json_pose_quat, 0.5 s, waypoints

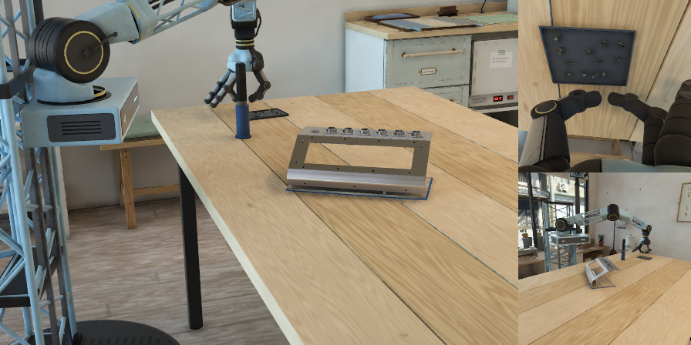R 460 767 39, 0 1 -100, -95 -31 0, 9, tips 0 -17 158, 30 125 157, 0 15 160, -30 125 157. Camera 409 -1680 579, 3 95 -31, 100 -4 -3
{"arm": {"position": [0.460, 0.767, 0.039], "rotation": [0.003, -0.810, 0.586, 0.001], "gripper": 0.009, "thumb": [0.000, -0.017, 0.158], "index": [0.030, 0.125, 0.157], "middle": [0.000, 0.015, 0.160], "ring": [-0.030, 0.125, 0.157]}}

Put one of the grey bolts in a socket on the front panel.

{"arm": {"position": [0.542, 0.731, 0.032], "rotation": [0.046, -0.640, 0.766, 0.040]}}
